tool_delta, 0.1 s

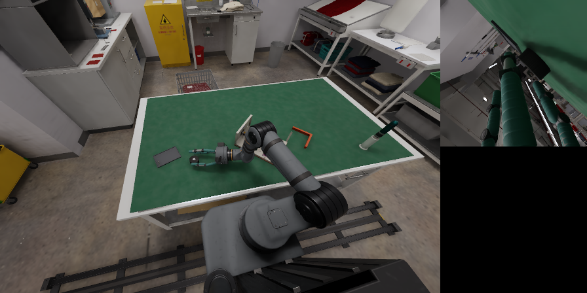R -153 708 460, -99 16 6, 16 99 -1, 74. Base. Camera 764, 0 80 60, 100 0 0

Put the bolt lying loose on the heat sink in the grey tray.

R500490503484500500504
